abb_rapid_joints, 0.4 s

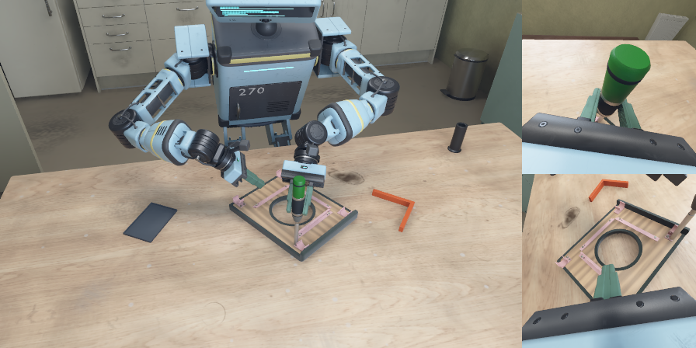R joints 92 45 -63 103 98 -61 142, 527 -100 111, 7 72 -69, 100 -9 0, 0. L joints 115 14 -90 80 -142 48 -120, 714 -36 163, 76 -36 -54, -43 -90 0, 31. Torso joints 354. Base. Camera 1480 -264 876, -79 14 -60, 18 98 -1
T_ROB_R: MoveAbsJ [91.5,45.3,-62.8,103.2,98.4,-61.3,141.9], vmax, fine, tool0;
T_ROB_R: g_MoveTo 0.0;
T_ROB_L: MoveAbsJ [115.2,14.4,-90.2,79.8,-141.7,48.3,-120.4], vmax, fine, tool0;
T_ROB_L: g_MoveTo 30.8;
Set_torso [353.7];
Set_base [0.0,0.0,0.0];

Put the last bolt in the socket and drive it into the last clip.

T_ROB_L: MoveAbsJ [115.2,14.4,-90.2,79.8,-141.5,48.3,-120.4], vmax, fine, tool0;
T_ROB_L: g_MoveTo 0.0;
Set_base [-0.1,-0.1,0.0];
